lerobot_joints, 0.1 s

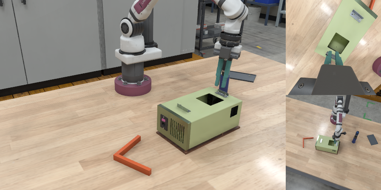R joints -17 35 83 -27 76 56, 436 113 170, -1 -10 -100, -84 -53 6, 11. Camera 1120 -579 583, -78 44 -44, 49 87 0
{"j1.pos": -17.4, "j2.pos": 35.4, "j3.pos": 82.7, "j4.pos": -27.0, "j5.pos": 75.7, "j6.pos": 56.2, "grip.pos": 14}

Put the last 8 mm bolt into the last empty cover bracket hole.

{"j1.pos": -23.0, "j2.pos": 37.7, "j3.pos": 80.0, "j4.pos": -25.0, "j5.pos": 75.5, "j6.pos": 55.5, "grip.pos": 14}
